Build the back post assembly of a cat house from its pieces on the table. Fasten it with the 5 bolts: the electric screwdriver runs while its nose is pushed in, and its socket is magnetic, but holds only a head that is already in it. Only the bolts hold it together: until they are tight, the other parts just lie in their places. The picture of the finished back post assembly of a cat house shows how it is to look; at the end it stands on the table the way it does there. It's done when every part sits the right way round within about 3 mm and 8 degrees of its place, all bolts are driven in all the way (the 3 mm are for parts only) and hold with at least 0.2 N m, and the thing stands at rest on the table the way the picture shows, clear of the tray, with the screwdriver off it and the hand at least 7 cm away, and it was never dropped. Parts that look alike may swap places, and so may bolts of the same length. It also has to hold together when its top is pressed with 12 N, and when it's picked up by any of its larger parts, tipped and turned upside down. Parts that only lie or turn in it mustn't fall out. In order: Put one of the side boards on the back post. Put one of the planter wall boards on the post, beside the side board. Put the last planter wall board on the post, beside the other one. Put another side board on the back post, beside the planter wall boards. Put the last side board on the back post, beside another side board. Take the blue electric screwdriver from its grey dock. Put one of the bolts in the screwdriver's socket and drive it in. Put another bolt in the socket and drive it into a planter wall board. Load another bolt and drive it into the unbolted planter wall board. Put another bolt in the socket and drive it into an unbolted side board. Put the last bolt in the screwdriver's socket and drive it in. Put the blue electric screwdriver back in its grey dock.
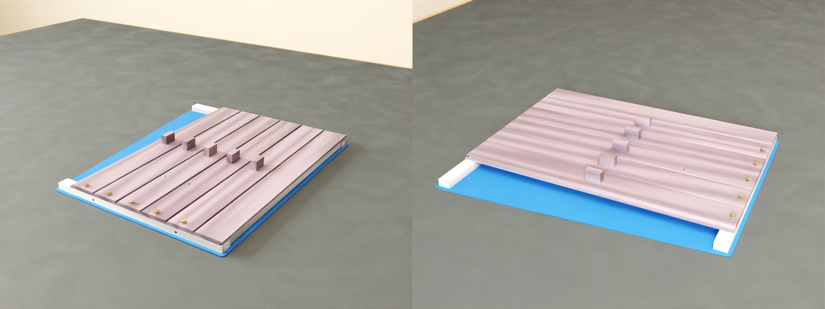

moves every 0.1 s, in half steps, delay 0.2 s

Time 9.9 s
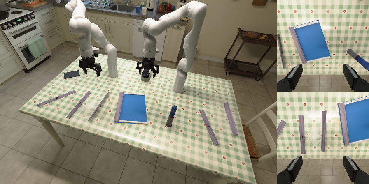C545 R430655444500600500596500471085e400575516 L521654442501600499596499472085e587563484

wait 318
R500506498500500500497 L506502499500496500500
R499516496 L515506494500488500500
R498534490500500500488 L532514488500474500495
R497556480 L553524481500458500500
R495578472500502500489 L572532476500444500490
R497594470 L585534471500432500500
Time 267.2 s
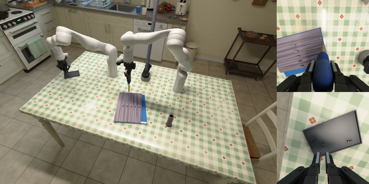C545 R332723534500600499600500504011e382609483 L488687478501600501528498596033e556590443

hold
hold
hold
hold
hold
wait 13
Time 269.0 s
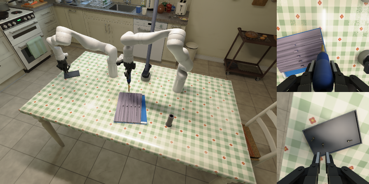C545 R332723534500600499600500504011e382609483 L488687478501600501528498596033e556590443

hold
hold
hold
hold
hold
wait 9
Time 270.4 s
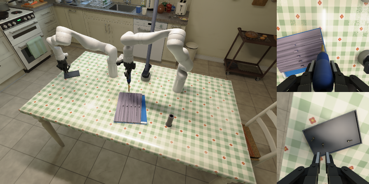C545 R332723534500600499600500504011e382609483 L488687478501600501528498596033e556590443

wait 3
L500500498
L500504498
L501508498
L502508500
L500506500
L500506500
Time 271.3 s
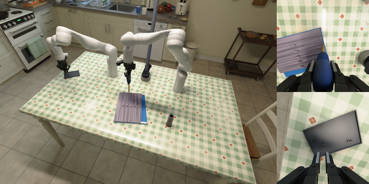C545 R332723534500600499600500504011e382609483 L488688478501600501528498596033e556590442

L500504500
L500502500
L498502500
L500504500
hold
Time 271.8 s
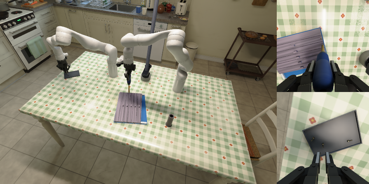C545 R332723534500600499600500504011e382609483 L488690478501600501528498596033e555591442

hold
hold
hold
hold
hold
hold
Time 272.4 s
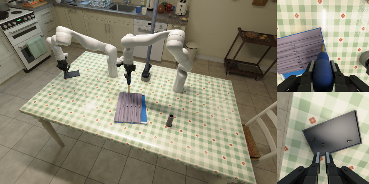C545 R332723534500600499600500504011e382609483 L488690478501600501528498596033e555591442

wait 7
L500500502
L500502502
L500506502
L500508500
L500508500
L500508500
L500512500
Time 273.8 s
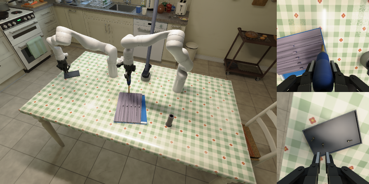C545 R332723534500600499600500504011e382609483 L488691478501600501528499596033e555591442

L500512500
L500512500
hold
hold
L500510500
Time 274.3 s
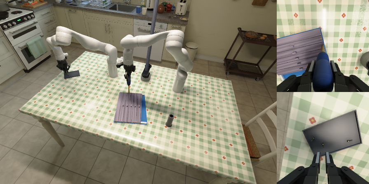C545 R332723534500600499600500504011e382609483 L487692478501600501528499596033e554591442

hold
hold
L500512500
L502512500
hold
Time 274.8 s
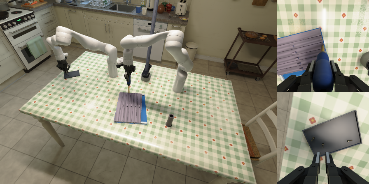C545 R332723534500600499600500504011e382609483 L487693478501600501528499596033e554592442

hold
hold
hold
L501512498
hold
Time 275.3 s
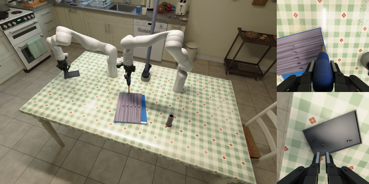C545 R332723534500600499600500504011e382609483 L487693478501600501528499596033e554592442

hold
L502510500
Le496508493
L502510500
L502512500
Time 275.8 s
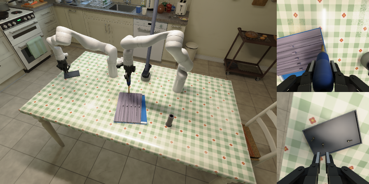C545 R332723534500600499600500504011e382609483 L487693478501600501528499596033e554592441

hold
hold
hold
hold
L501512498
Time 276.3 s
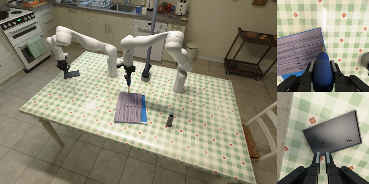C545 R332723534500600499600500504011e382609483 L488693478501600501528499596033e554592441

hold
hold
hold
L502512500
hold
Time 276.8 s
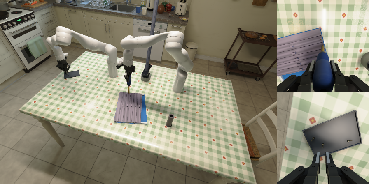C545 R332723534500600499600500504011e382609483 L488693478501600501528498596033e554592441

hold
hold
hold
hold
hold
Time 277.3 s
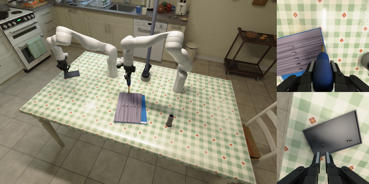C545 R332723534500600499600500504011e382609483 L488694478501600501527499596033e554592441

hold
hold
hold
hold
hold
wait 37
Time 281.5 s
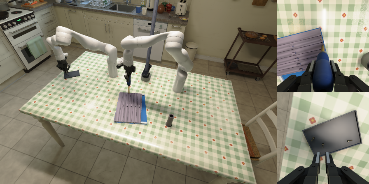C545 R332723534500600499600500504011e382609483 L488694478501600501528499596033e554592441

hold
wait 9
R500508500 L500504500500498500500
R500518502 L502498500500496500500
R502530501 L502494500
R500532500 L502492500500498500500
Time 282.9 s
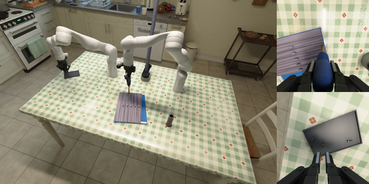C545 R332724534500600499600500504011e381610483 L488693478501600501527499596033e554592441

R500528498e490522492 L500480500
R500520500 L498462500
R500516500 L496452501
R500514500 L498456500
R500512500 L500466500
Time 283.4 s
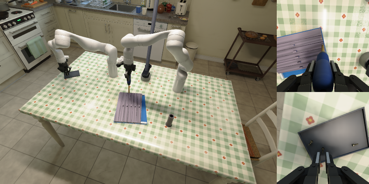C545 R333730534500600499600500504011e378614482 L488688478501600501526499597033e556590443

R500510500 L500478500
R500508500 L500490498
hold
hold
L500498500
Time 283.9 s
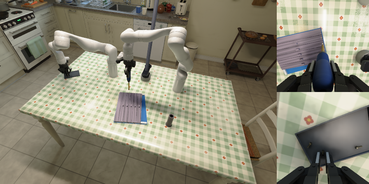C545 R332733534500600499600500504011e377615482 L487682478501600501526499597033e557588444

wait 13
R500500500500498500494
R500500500500498500494
R500500500500500500494
R500500500500502500491
hold
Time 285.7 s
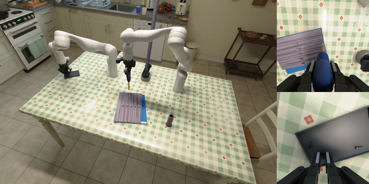C545 R332733534500600500600500505002e378615482 L487682478501600501526499597033e557588444

hold
hold
hold
hold
hold
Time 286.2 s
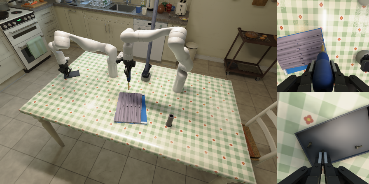C545 R332733534500600500600500504002e378615482 L487682478501600501526499597033e557588444

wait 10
R500492500 L502498493500500502500
R500480500 L507498480501502506500
R501454498500498500500 L514498457503504512500e555496466
R505430495500494498500 L522498439507506519500
R524426480499474496500 L528496421508508525500
R550442461500450490500 L534494411507510527500
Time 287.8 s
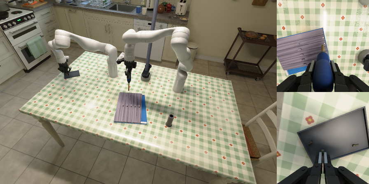C545 R333726534500600500600500505002e382610482 L489682472495600502528499596033e568587438

R570468443499434488500e566458484 L536496404505512530500e633518438
R580488439499426486500 L535500401505512530500
R584502438496424484500 L535500399507510529500
R582500438492424485500 L535494401505510530500
R580500441490424484500 L536494406505508530500
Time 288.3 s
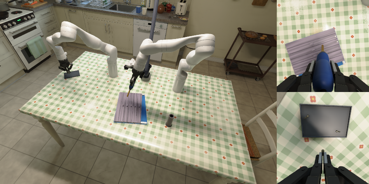C545 R347716522509600500584492554002e398598480 L498681448470595509537503593033e601593422

R582502440490424484500 L530496414503508528500
R582504440488426484500e542476502 L526500430501506522500e581574461
R583504442486426485500 L519498444502506518500
R581502445482426484500 L515500461501504512500
R581502443479426483500 L510500475502502508500
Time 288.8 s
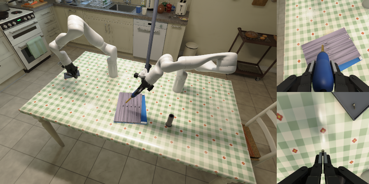C545 R368717506522598502529492595002e410590482 L506680426450585515543509590033e627611411

R579502445479428483500 L504498491
R575502446477428483500e520488507 L500498494
R575500444475430483500
R578500439473430484500
R579500437471430484500
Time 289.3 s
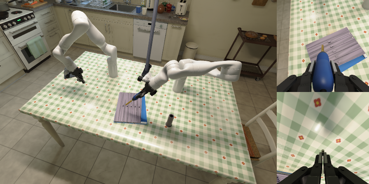C545 R388718491535594503462511592002e416585485 L507681421446582517544510589033e630615410

R578502439469430483500
R578500439467432482500
R580496439467434482500
R580494439465434482500e503502495
R580498441463436482500
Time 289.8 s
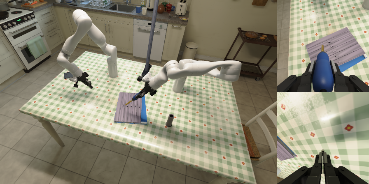C545 R409718474546589505420539545002e417583486 L507681421446582517544510589033e630615410

R579500443460438481500
R579502445460440481500
R575502444460440481500
R576502442458442482500
R574498442456444482500e493518481
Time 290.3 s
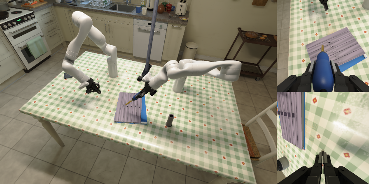C545 R431718458557582506420557479002e416586483 L507681421446582517544510589033e630615410

R577498444454444482500
R576498442454446482500
R576500442454448481500
R574502442452448481500
R573504447452452483500
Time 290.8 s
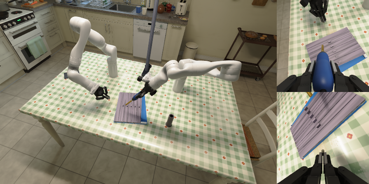C545 R452717443566575507455546424002e414592477 L507681421446582517544510589033e630615410

R571502454459460485500
R563500464470472489500e504524476
R557500471482484492500
R550502477
R546502485498498499500
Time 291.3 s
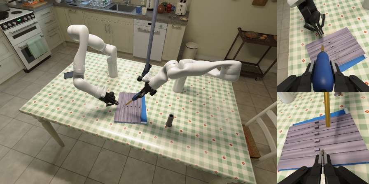C545 R470717431573568507492519402002e413599471 L507681421446582517544510589033e630615410

R533500490
R519500495
R509500496
R508498498
hold
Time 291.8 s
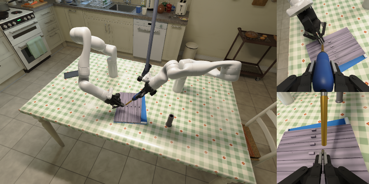C545 R479717428573567507494517402002e416600468 L507681421446582517544510589033e630615410

hold
hold
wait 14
R502498500
R503496497504496499500
R503492495506492499500
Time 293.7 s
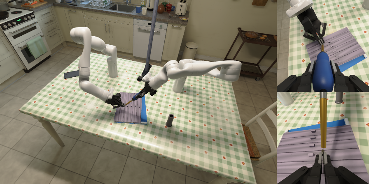C545 R480717428573567507494517402002e417600468 L507681421446582517544510589033e630615410

R503494497504492499500
R503496497
hold
R502498500
R502498500
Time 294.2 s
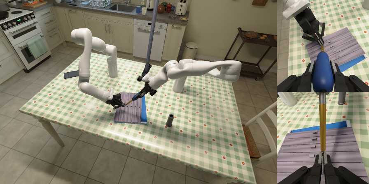C545 R481715427574567512499519402002e418601467 L507681421446582517544510589033e630615410

R502496500
R502496500498504500500
R502496501496508501500
R500496502494510501500
R500496500494510501500
